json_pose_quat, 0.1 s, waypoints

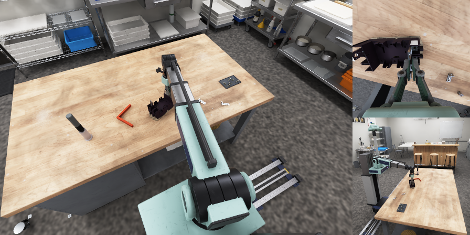R 713 -148 120, -3 6 -100, 35 -94 -6, 4. Base. Camera 20 138 899, 52 -25 -82, -44 -90 0
{"arm": {"position": [0.713, -0.148, 0.120], "rotation": [0.030, -0.984, -0.177, 0.009], "gripper": 0.004}, "base": [0.000, 0.000, 0.000]}

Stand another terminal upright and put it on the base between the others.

{"arm": {"position": [0.713, -0.146, 0.115], "rotation": [0.033, -0.984, -0.177, 0.009], "gripper": 0.000}, "base": [0.000, 0.001, 0.000]}
